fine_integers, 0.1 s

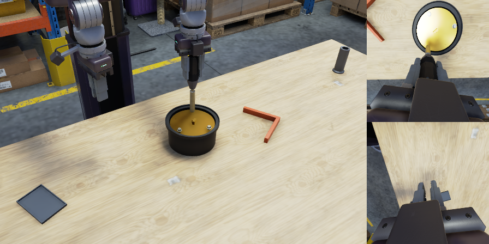R 413 -196 989, -1 0 -100, 99 16 -1, 16. L 431 90 975, 2 0 -100, -22 -97 -1, 34. Base. Camera 1207 -425 1517, -67 41 -62, 53 85 0
41295,-19630,98883,-20303,-23830,140,1557,43117,8968,97453,-31178,3547,-381,3370,0,0,0

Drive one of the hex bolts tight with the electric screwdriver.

41277,-19647,98885,-20307,-23834,145,1557,42873,8855,97215,-31204,3646,-213,2361,0,-10,0
